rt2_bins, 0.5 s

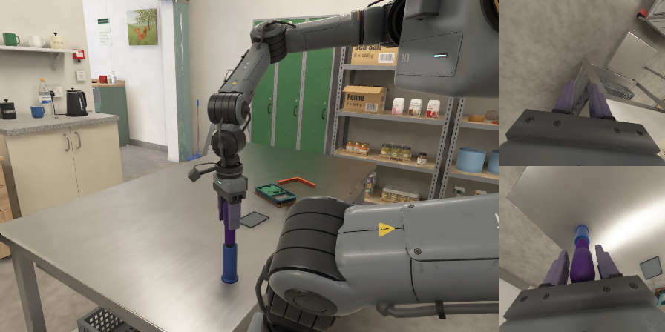R 466 -102 180, -1 -1 -100, 49 -87 0, 50. L 382 341 142, 13 -15 -98, 94 -28 17, 30. Base. Camera 415 655 561, 0 -96 -29, -100 -1 3

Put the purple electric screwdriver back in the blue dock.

0 128 128 159 128 128 128 119 128 128 128 128 128 128 174 128 128 128
